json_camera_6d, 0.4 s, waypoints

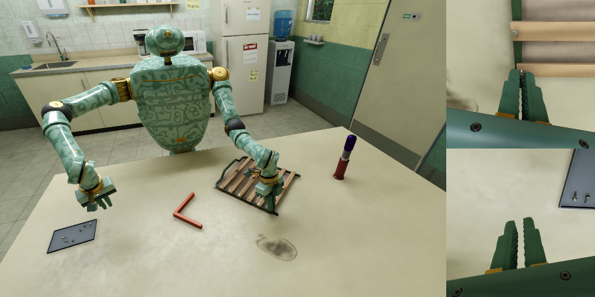R -439 211 805, -4 67 74, -81 41 -41, 9. L 188 224 831, 17 89 43, 74 -40 54, 5. Base. Camera 692, -3 -83 -55
{"right": {"position": [-0.439, 0.211, 0.805], "rotation": [0.581, 0.620, -0.527, -0.813, 0.410, -0.414], "gripper": 0.009}, "left": {"position": [0.188, 0.224, 0.831], "rotation": [-0.646, -0.228, 0.728, 0.744, -0.399, 0.535], "gripper": 0.005}, "base": [0.000, 0.000, 0.000]}

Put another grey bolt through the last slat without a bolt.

{"right": {"position": [-0.438, 0.211, 0.806], "rotation": [0.582, 0.619, -0.527, -0.812, 0.413, -0.411], "gripper": 0.010}, "left": {"position": [0.188, 0.225, 0.832], "rotation": [-0.648, -0.228, 0.726, 0.743, -0.400, 0.537], "gripper": 0.005}, "base": [0.000, 0.000, 0.000]}
